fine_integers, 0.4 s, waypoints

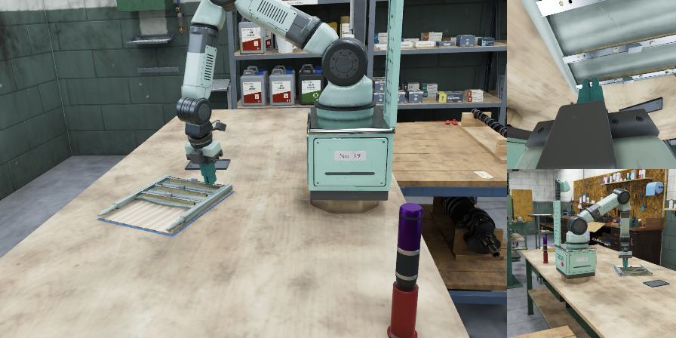R 388 -32 812, -8 -22 -97, 94 -35 1, 4. Camera 81 1213 1284, 13 -93 -33, -99 -12 -5
38787,-3236,81165,24537,17068,-2865,448

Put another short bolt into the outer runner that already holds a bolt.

38843,-3559,80912,24547,17051,-2900,0
